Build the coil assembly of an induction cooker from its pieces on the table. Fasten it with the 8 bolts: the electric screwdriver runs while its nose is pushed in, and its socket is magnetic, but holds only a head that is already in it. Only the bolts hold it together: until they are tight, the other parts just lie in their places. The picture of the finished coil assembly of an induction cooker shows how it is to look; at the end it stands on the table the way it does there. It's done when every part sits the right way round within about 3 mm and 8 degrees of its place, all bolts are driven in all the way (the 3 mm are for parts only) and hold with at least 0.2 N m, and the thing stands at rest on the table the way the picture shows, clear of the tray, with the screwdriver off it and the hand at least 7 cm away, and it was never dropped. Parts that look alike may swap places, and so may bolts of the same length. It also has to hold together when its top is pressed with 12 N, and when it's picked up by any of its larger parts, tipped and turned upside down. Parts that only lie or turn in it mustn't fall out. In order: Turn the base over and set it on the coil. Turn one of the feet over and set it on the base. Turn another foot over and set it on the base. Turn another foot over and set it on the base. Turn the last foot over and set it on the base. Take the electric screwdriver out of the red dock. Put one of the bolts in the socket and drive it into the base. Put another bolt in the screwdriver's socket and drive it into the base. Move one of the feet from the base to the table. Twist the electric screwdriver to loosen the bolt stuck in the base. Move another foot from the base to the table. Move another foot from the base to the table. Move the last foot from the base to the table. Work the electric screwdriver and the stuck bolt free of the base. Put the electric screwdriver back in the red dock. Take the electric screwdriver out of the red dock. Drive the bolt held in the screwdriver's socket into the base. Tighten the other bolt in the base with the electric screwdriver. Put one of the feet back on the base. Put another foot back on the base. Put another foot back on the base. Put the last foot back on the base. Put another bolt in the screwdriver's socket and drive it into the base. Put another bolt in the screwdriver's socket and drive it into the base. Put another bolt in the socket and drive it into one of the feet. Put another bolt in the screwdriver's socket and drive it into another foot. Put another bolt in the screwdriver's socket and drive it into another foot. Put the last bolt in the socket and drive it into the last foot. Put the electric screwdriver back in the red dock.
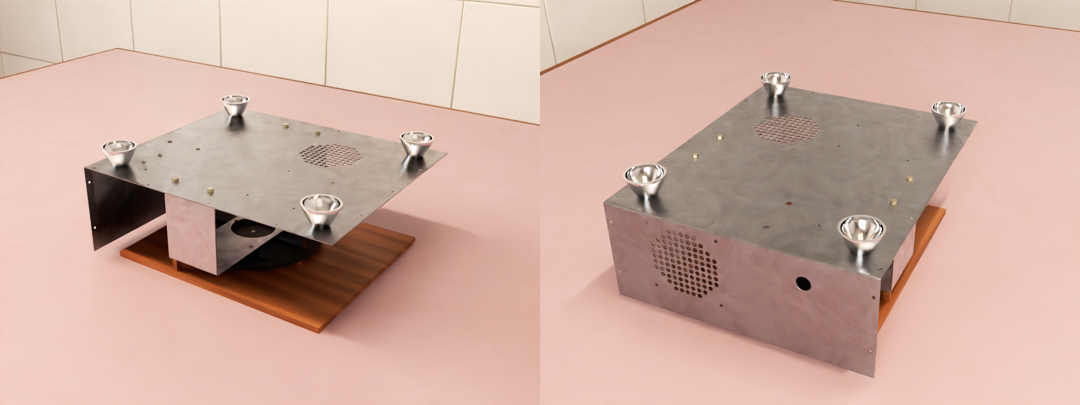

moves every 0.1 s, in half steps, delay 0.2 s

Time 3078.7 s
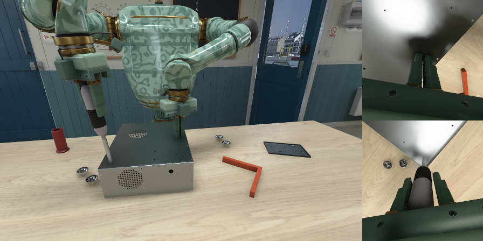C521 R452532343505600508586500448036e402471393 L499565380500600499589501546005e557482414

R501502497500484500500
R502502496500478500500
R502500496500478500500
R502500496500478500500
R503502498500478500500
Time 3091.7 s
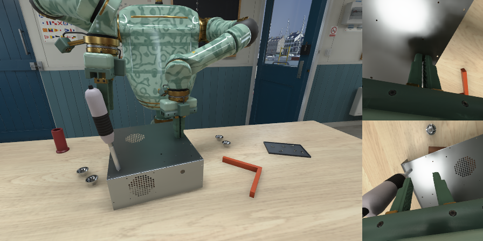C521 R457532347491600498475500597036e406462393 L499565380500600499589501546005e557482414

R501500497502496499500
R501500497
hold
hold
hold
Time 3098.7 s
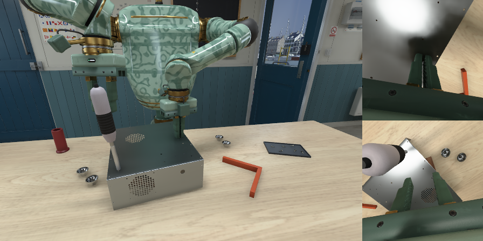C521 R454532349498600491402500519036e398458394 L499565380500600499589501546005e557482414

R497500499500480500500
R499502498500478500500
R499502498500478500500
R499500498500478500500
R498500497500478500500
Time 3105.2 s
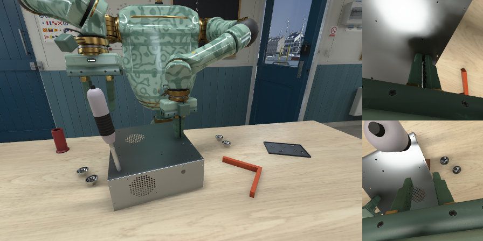C521 R453532349502600491401501484036e396458395 L499565380500600499589501546005e557482414

hold
hold
hold
R501502495500508500518
R503500489503524498500
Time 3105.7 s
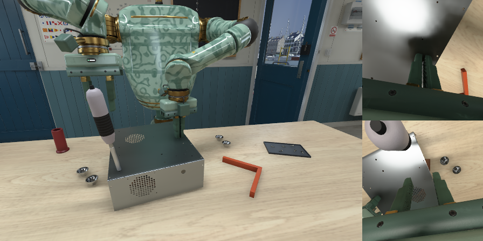C521 R453532349502600491401501484036e396458395 L499565380500600499589501546005e557482414

R503500486505534497500
R503500486504536495500
R504502488504536495500
R506502487505536497500
R508502486505538497500
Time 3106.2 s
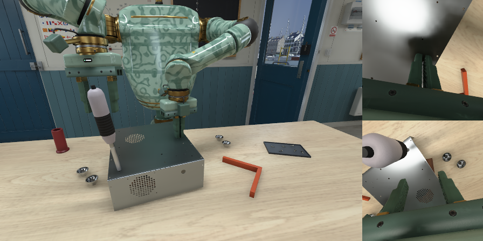C521 R454532347503600493401503510054e398460394 L499565380500600499589501546005e557482414

R509502488502536496500
R509502488503536498500
R507502489505536497500
R506502490505536497500
R504502488505536497500
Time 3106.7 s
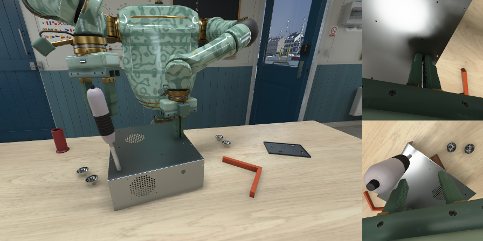C521 R456532343504600497412505548054e402462393 L499565380500600499589501546005e557482414

R506502487505538497500
R505502485503538498500
R504502484504536500500
R502502480504536500500
R500504477504538500500
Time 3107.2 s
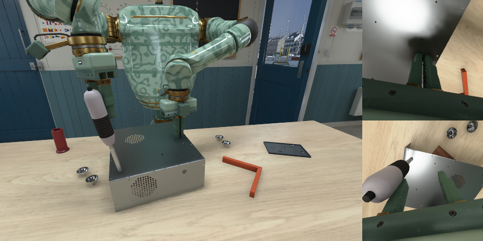C521 R458532341506600501432503573054e407464392 L499565380500600499588501547005e557482414

R497502476503540501500
R498502478503540501500
R501502483504538500500
R506502490504536500500
R504502488504536500500
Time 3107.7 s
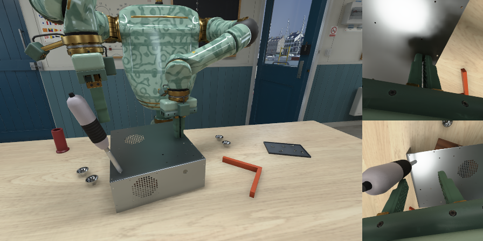C521 R459532337507600504462499592054e412466392 L499565380500600499589500546005e557482414

R504502484505536501500
R502502480505538501500
R499504482504538502500
R496504489502536503500
R495504496502536503500
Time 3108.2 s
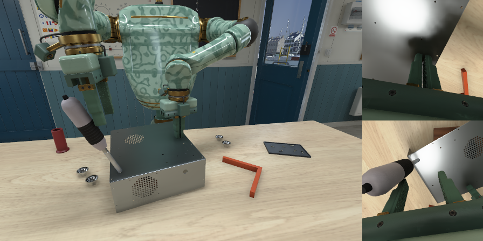C521 R461532334509599507499493600054e418468391 L499565380499600499589501546005e557482414

R499502498504538502500
R499502498504538502500
R501502497504536502500
R499500498502536503500
R500500500502536503500
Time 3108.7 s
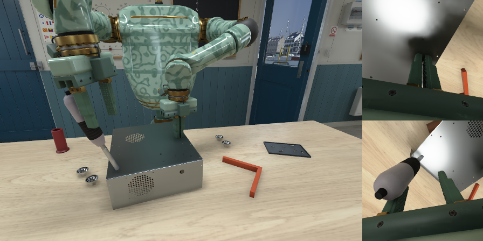C521 R460532334509599507535490593054e419468392 L499565380500600499589501546005e557482414

R499500498503536501500
R502500499503536501500
R502502499504536502500
R501502497504536502500
R499502498504538502500
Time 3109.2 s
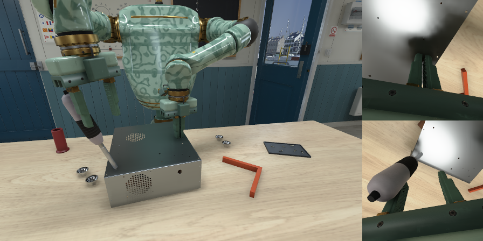C521 R460532334509599506565489575054e418468391 L499565380500600499589501546005e557482414

R500502500504538502500
R502500499503536501500
R502500499503536501500
R499500498504536502500
R499502498504536502500
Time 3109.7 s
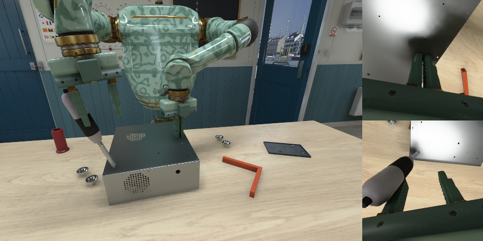C521 R461532334510599506587489547054e417468391 L499565380500600499589501546005e557482414

R499502498504536502500
R499502498504536502500
R502502499504538502500
R502500499504538502500
R502500499503536501500
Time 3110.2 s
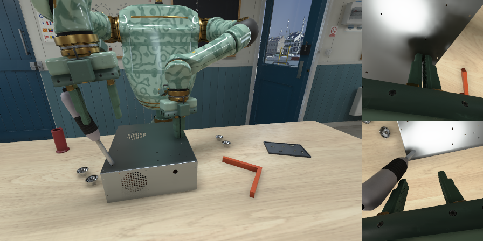C521 R460532334509599506599490513054e417469391 L499565380500600499589501546005e557482414

R501500497503536501500
R499500498504536502500
R501500497504536502500
R502502499504536502500
R502502499504536502500
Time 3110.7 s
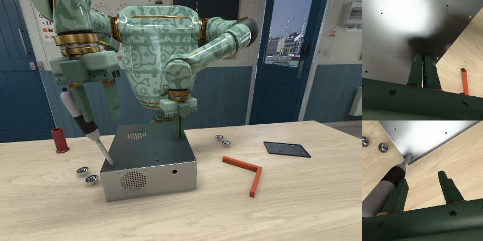C521 R460532334510599506598492481054e417469391 L499565380500600499589501546005e557482414

R501502497503536501500
R499502498503536501500
R499502498504536502500
R501502497504536502500
R502502499504536502500
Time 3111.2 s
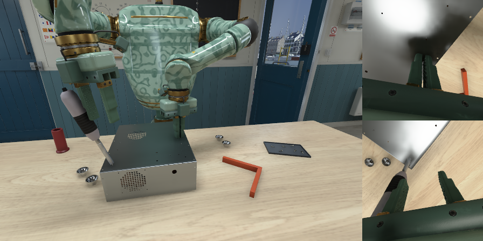C521 R460532334510599505585494448054e416469391 L499565380500600499589501546005e557482414

R501500497502536503500
R500500496504536502500
R501502497504536502500
R502502499503526501500
R501502497500512500500
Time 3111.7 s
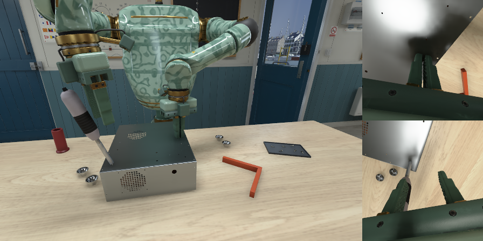C521 R460532334509599505559499419054e417469391 L499565380500600499589501546005e557482414

R499502498
hold
hold
hold
hold
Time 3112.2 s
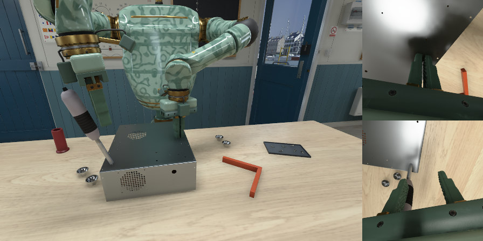C521 R460532334509599505555499416054e416469391 L499565380500600499589501546005e557482414

R501500497500500500482
hold
hold
hold
hold
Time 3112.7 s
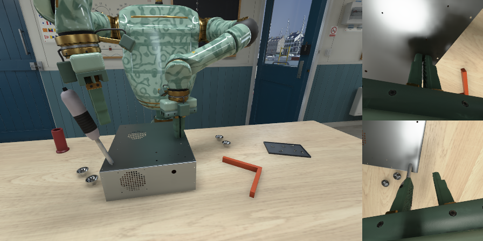C521 R460532334509599504555499416036e416469391 L499565380500600499589501546005e557482414

hold
hold
hold
hold
hold
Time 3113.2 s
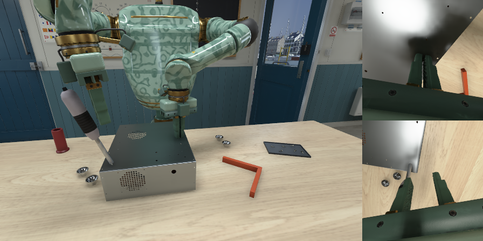C521 R460532334509599504555499416036e416469391 L499565380500600499589501546005e557482414

hold
hold
hold
hold
hold
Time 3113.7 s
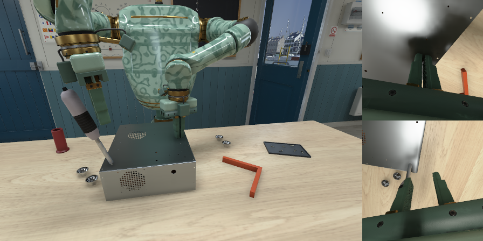C521 R460532334509599504555499416036e416469391 L499565380500600499589501546005e557482414

hold
R502502499501492502500
R502500499501484502500
R502500499501480502500
R501502497502478503500
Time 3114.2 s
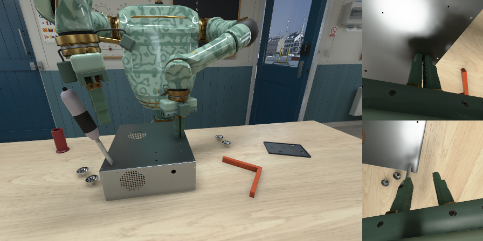C521 R461532334508599505560499420036e417469391 L499565380500600499589501546005e557482414

R502502496502476503500
R503502498500476500500
R503502498500478500500
R501500495500480500500
R502500496500484500500
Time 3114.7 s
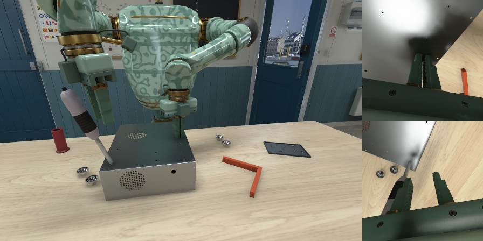C521 R461532333506600508576501435036e422469392 L499565380500600499589501546005e557482414

hold
hold
hold
hold
hold
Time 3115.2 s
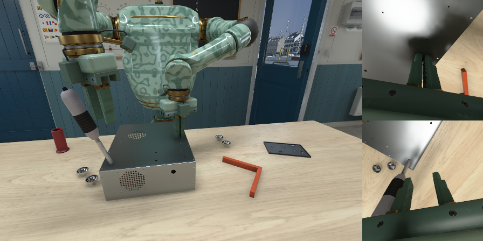C521 R461532333505600508580500440036e423469392 L499565380500600499589501546005e557482414

hold
hold
hold
hold
hold
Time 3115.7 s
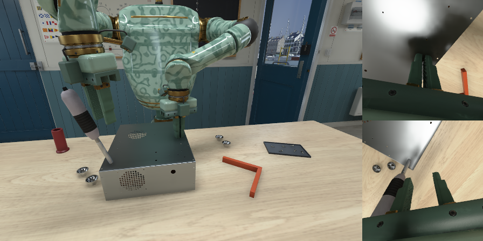C521 R461532333505600508580500440036e423469392 L499565380500600499589501546005e557482414

R501502497500498500500
R501502497500488500500
R502502496500480500500
R502502496500478500500
R503500498500478500500
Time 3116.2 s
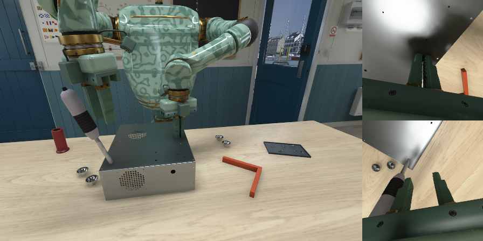C521 R461532333505600508584500445036e425470392 L499565380500600499589501546005e557482414

R503500498500478500500
R502500496500478500500
R501502497500478500500
R501502497500480500500
R501502497
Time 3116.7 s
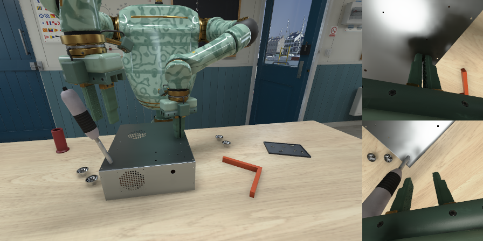C521 R462532333503600509594500466036e428470392 L499565380500600499589501546005e557482414

hold
hold
hold
hold
hold
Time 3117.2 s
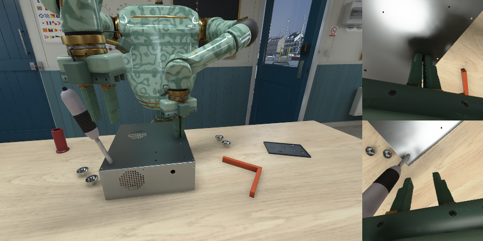C521 R462532333503600509596500471036e428470392 L499565380500600499589501546005e557482414

hold
hold
hold
hold
R501502497500498500500
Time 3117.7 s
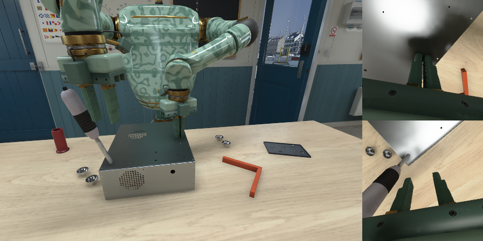C521 R462532333503600509596500470036e428470392 L499565380500600499589501546005e557482414

R502502499500492500500
R504500500501482502500
R503500498499478503500
R503500498500478500500
R501500497500476500500
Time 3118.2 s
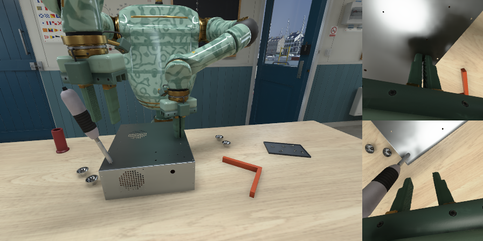C521 R463532333501600509598500479036e431470393 L499565380500600499589501546005e557482414

R502500499500478500500
R503500498500478500500
R503502498500478500500
R502504499500486500500
R501502497500494500500
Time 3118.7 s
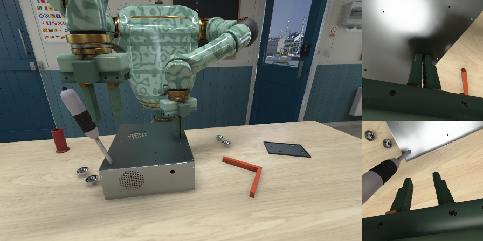C521 R463532333499600508600500503036e433471393 L499565380500600499589501546005e557482414

R501500497
hold
hold
hold
hold
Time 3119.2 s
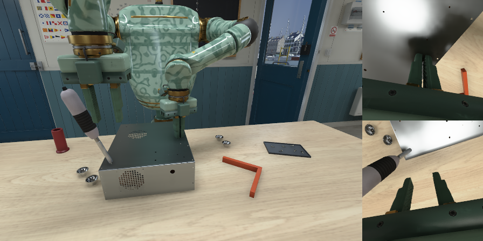C521 R463532333499600508600500506036e433471393 L499565380500600499589501546005e557482414

hold
hold
hold
hold
R502502499500498500500
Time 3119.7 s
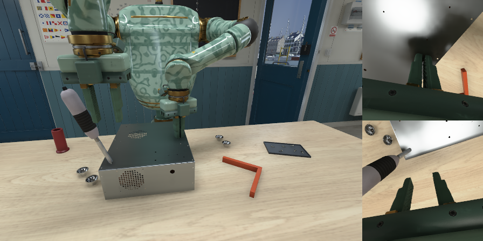C521 R463532333499600508600500506036e433471393 L499565380500600499589501546005e557482414

R502502499500488500500
R503500498503480501500
R504500500503478501500
R504502500500478500500
R501502497500478500500
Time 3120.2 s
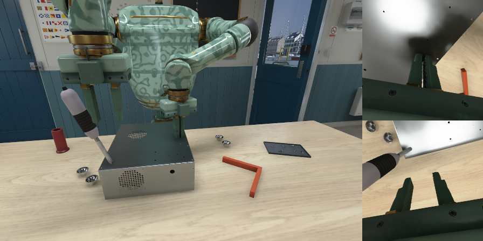C521 R464532333498600509598500518036e436472394 L499565380500600499589501546005e557482414

R502500499500478500500
R504500500500478500500
R502500496500482500500
R501502497500490500500
hold
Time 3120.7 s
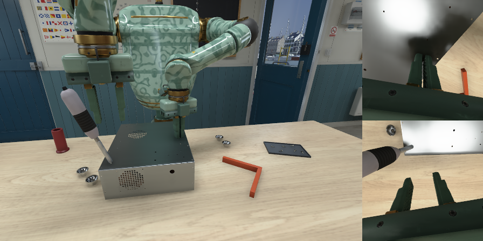C521 R465532333496600508593500538036e437472394 L499565380500600499589501546005e557482414

R501500497
hold
hold
hold
hold
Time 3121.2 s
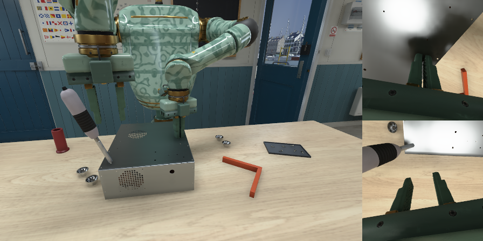C521 R465532333496600508592500539036e437472394 L499565380500600499589501546005e557482414

hold
hold
hold
hold
R502502499500494500500
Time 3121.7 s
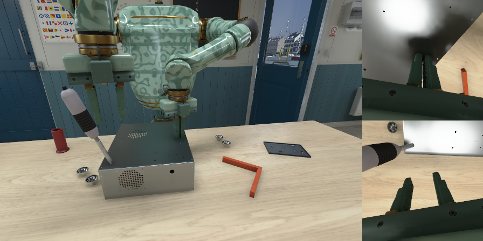C521 R465532333496600508592500539036e437472394 L499565380500600499589501546005e557482414

R502502499501484502500
R500500500501480502500
R503500501502478499500
R500500500502476499500
R502502499500476500500
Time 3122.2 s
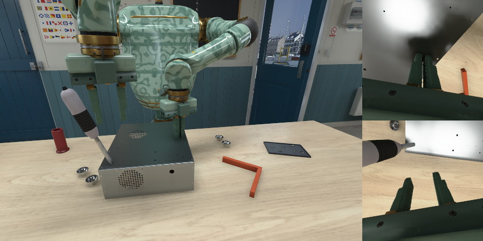C521 R465532333495600508587501550036e437471394 L499565380500600499589501546005e557482414

R502502499500478500500
R502502499500478500500
R502502499500484500500
hold
hold
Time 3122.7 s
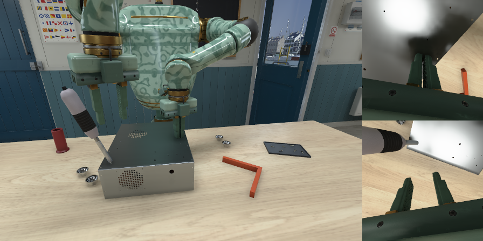C521 R465532334494600506573500568036e436470394 L499565380500600499589501546005e557482414

hold
hold
hold
hold
hold
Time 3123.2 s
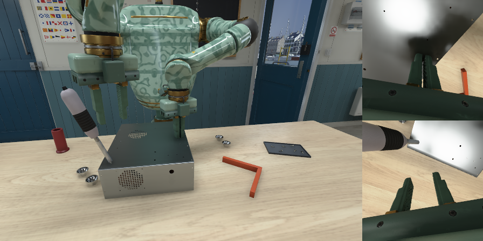C521 R465532334494600507573500568036e436470394 L499565380500600499589501546005e557482414

hold
hold
hold
R501502497500496500500
R502500499500488500500
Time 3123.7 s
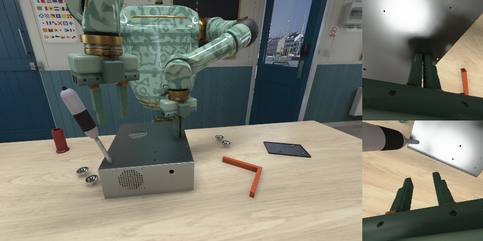C521 R465532334494600507573500568036e436470394 L499565380500600499589501546005e557482414

R502500499500480500500
R502500499500478500500
R502502499500478500500
R503502501500476500500
R501500502500478500500
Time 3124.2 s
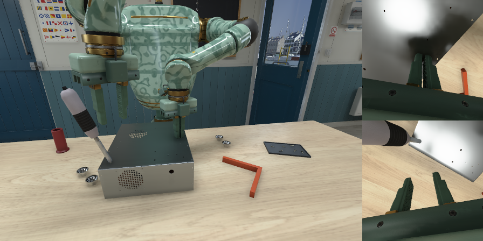C521 R466532334493600505562500578036e434469394 L499565380500600499589501546005e557482414

R501500502500478500500
R503500501500480500500
hold
hold
hold
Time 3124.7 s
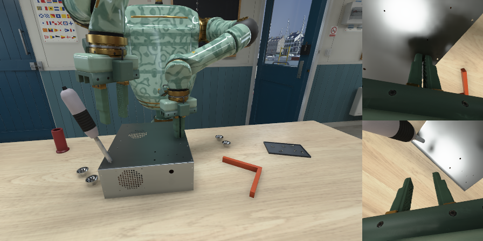C521 R466532335492600503545501589036e432468393 L499565380500600499589501546005e557482414

hold
hold
hold
hold
hold
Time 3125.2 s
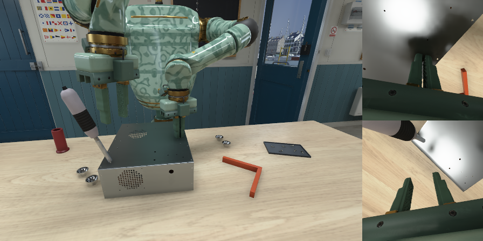C521 R466532335492600503545501589036e432468393 L499565380500600499589501546005e557482414

hold
hold
R499502498502498499500
R500502500503490501500
R500500500501482502500
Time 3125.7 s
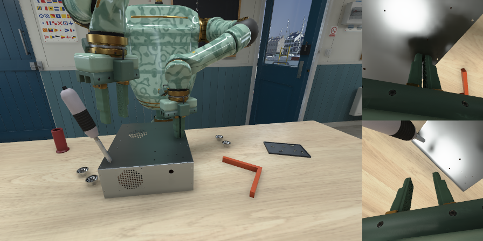C521 R466532335492600503545501589036e432468393 L499565380500600499589501546005e557482414

R502500499500478500500
R501502497502478499500
R499502498500478500500
R500502500500478500500
R500500500500476500500
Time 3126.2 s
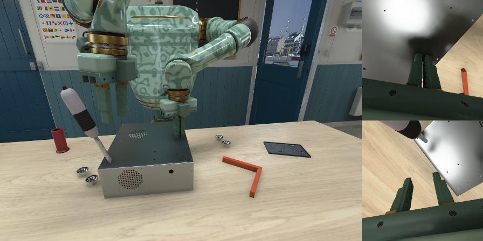C521 R466532335491600503526500596036e431467393 L499565380500600499589501546005e557482414

R502500499500478500500
R502500499500488500500
R501500497500496500500
hold
hold
